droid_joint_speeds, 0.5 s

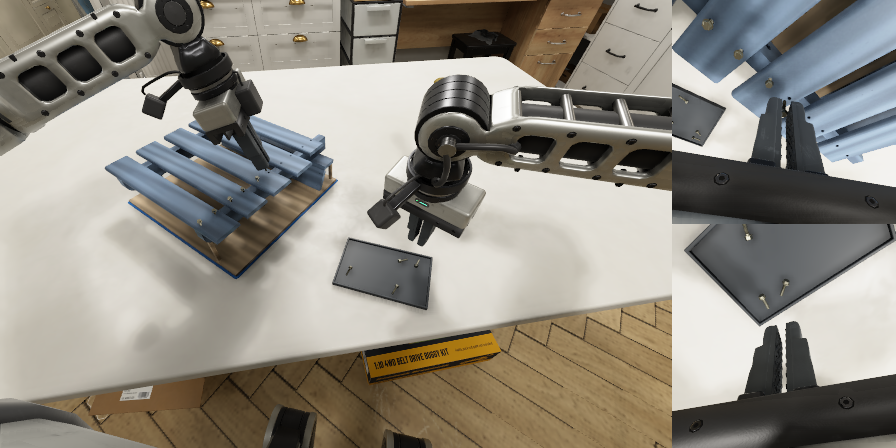R joints 88 24 -93 107 -101 90 -69, 415 -58 62, 14 -7 -99, 47 88 1, 6. L joints 75 52 -63 98 92 -91 -31, 474 211 123, 7 -28 -96, 97 26 -1, 6. Torso joints 297. Base. Head 11 49. Camera 117 15 407, 65 13 -75, 19 -98 0

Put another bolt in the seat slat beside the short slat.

[0.00, 0.02, -0.19, 0.26, -0.39, -0.01, 0.06, 0.93, 0.00, 0.00, 0.00, 0.00, 0.00, 0.00, 0.00, 1.00, 0.000, 0.000, 0.000, 0.000, 0.00, 0.00]
